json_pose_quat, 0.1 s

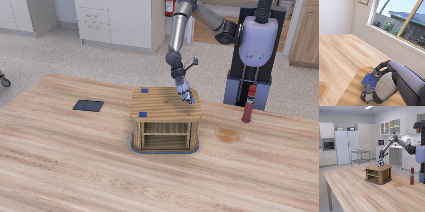R 520 -232 227, -9 45 -89, 98 20 0, 18, tips 13 18 91, 14 60 91, 5 38 53, -8 36 47. Base. Camera 1573 -42 912, -79 -25 -56, -31 95 1
{"arm": {"position": [0.520, -0.232, 0.227], "rotation": [0.183, -0.616, -0.751, -0.148], "gripper": 0.018, "thumb": [0.013, 0.018, 0.091], "index": [0.014, 0.060, 0.091], "middle": [0.005, 0.038, 0.053], "ring": [-0.008, 0.036, 0.047]}, "base": [0.000, 0.000, 0.000]}

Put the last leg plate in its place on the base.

{"arm": {"position": [0.524, -0.234, 0.224], "rotation": [0.161, -0.715, -0.658, -0.172], "gripper": 0.003, "thumb": [0.014, 0.024, 0.089], "index": [0.015, 0.055, 0.090], "middle": [0.005, 0.037, 0.054]}}
